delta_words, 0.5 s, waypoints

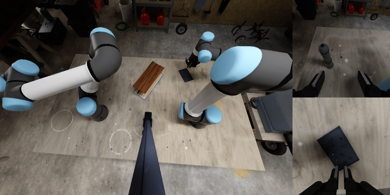R 400 723 606, -1 100 0, -98 -1 21, 10. L -623 593 403, 12 75 65, 99 -9 -9, 70. Camera 839, 0 93 37, 100 0 0

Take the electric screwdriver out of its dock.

R right 0 tipaway 0 open 1 L left 42 down 36 away 21 tipaway 4 ccw 6 tipleft 5
